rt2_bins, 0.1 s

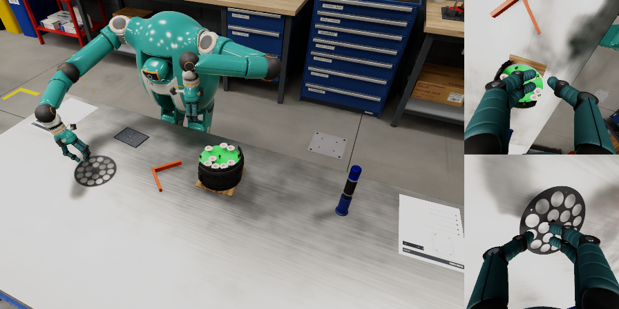R 572 -140 66, -8 29 -95, -31 90 30, 24, tips 0 -21 146, 12 20 147, -12 20 147. L 336 300 252, 0 0 -100, -95 -31 0, 18, tips 0 18 145, 12 -17 146, -12 -17 146. Base. Camera 1238 872 1007, -68 -31 -67, -41 91 -1

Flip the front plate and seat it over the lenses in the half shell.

0 130 122 123 135 131 116 206 128 128 128 128 128 128 128 128 128 128 128 128 128 128 128 220 128 128 128 128 128 128 128 128 128 128 128 128
